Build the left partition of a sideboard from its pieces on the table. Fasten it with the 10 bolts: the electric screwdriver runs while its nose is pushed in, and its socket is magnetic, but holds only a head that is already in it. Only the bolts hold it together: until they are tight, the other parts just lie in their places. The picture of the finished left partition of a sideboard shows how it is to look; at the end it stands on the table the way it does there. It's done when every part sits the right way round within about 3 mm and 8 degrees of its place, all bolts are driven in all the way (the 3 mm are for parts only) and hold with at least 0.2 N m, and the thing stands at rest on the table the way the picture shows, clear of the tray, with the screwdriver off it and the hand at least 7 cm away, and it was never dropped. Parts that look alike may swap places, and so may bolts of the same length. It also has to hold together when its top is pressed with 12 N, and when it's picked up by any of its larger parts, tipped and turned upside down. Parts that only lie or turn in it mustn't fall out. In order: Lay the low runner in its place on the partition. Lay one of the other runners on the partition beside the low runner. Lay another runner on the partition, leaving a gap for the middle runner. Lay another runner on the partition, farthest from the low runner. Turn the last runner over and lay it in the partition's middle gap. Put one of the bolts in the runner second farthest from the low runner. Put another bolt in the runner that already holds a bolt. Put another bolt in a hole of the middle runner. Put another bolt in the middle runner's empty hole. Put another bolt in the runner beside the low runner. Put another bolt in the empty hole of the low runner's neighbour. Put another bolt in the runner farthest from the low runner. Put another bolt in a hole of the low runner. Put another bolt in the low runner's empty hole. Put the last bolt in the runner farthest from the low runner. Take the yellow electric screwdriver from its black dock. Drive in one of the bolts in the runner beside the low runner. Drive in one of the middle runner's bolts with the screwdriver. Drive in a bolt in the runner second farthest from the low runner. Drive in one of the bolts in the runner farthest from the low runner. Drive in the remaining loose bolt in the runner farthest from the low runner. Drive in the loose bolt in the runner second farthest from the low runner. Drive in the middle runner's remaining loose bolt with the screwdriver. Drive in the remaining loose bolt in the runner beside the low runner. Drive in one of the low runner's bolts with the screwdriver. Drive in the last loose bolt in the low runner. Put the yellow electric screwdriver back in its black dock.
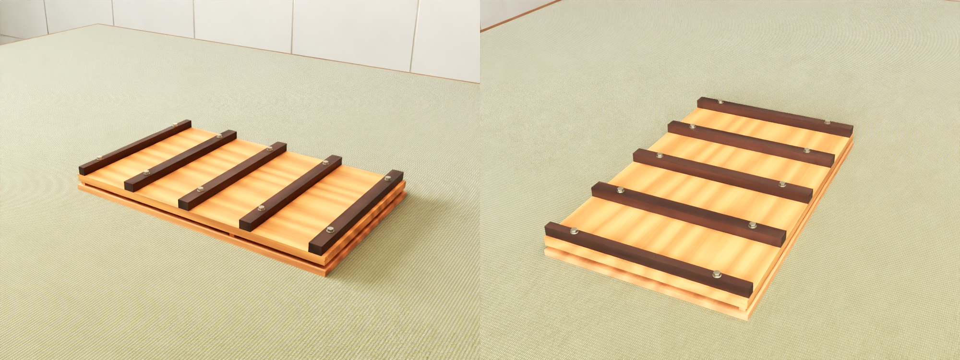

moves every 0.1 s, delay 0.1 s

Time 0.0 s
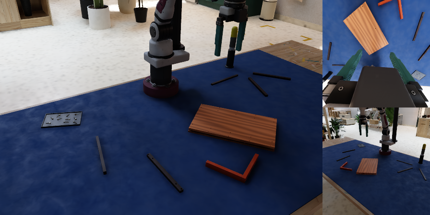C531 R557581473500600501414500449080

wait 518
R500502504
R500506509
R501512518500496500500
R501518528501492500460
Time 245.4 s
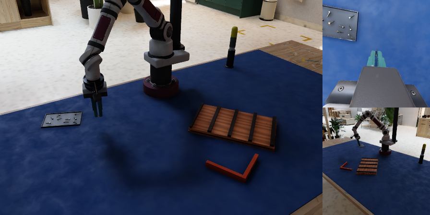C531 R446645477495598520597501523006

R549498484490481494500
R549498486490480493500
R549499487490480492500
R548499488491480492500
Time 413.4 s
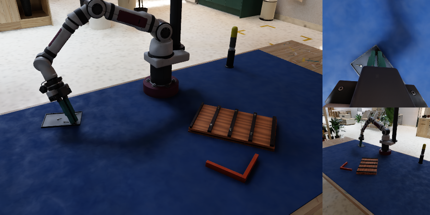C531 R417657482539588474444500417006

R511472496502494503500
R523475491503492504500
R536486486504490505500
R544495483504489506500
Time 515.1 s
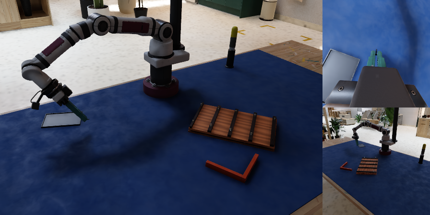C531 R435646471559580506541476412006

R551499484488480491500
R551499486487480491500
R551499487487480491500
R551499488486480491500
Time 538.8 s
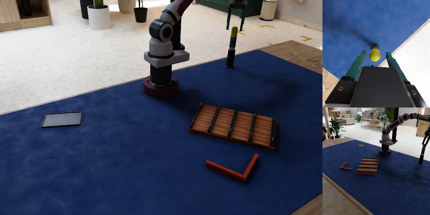C531 R598608624493598481406500534058

R501528500
R501523501
R500517501
R500511500
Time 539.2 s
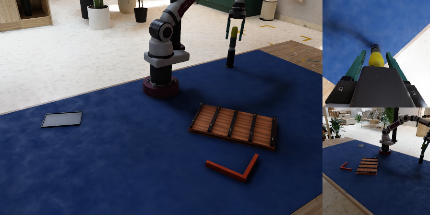C531 R599621624493598481406500534058

R500506500
hold
hold
R500500500500499500460
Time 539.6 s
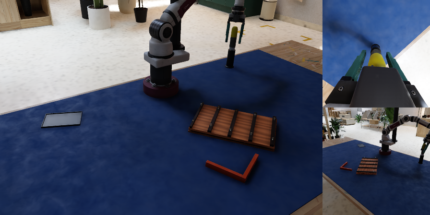C531 R598624624493598481406500534058

R500500500500499500460
R500500500500500500460
R500500500500500500460
R500500500500500500490
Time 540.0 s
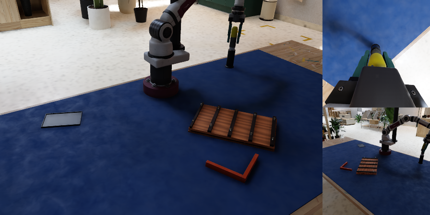C531 R599624624493598481406500533033

R500500500500500500490
R500500500500500500490
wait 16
R500497500
R500491500
R500479500
R500466501
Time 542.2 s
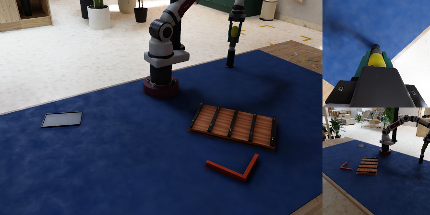C531 R598622624493598481406500533033

R500456501
R500452500
R501452497
R502454492
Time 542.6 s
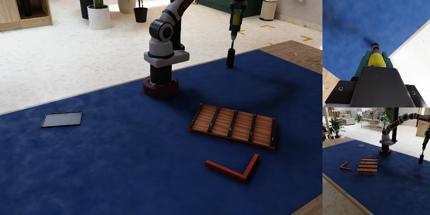C531 R598605624493598481406500533033

R506463480
R510478464
R513490453
R513498450
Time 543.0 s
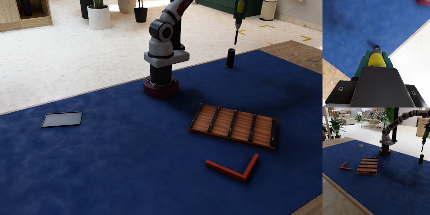C531 R601590615493598481406500533033

R512502450
R510503450
R508502449
R505502448
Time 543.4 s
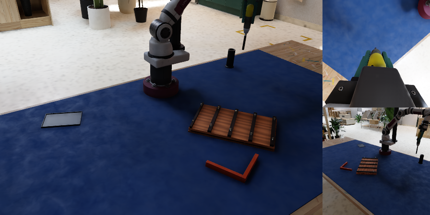C531 R606590594493598482406499533033

R502502447
R498502448
R495502448
R492502449
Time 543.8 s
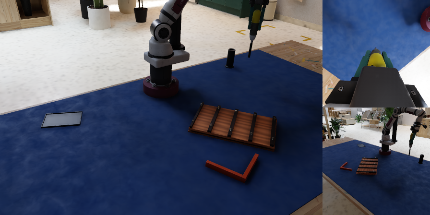C531 R607591572493598482406500533033

R489502449
R486502450
R483502451
R480502452499500501500
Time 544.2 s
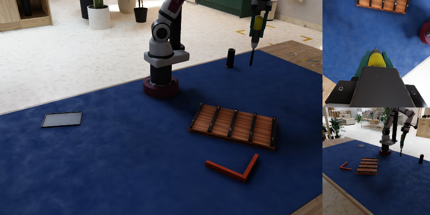C531 R603593550494598482406500533033

R476502453
R473503454
R471503457
R468502460
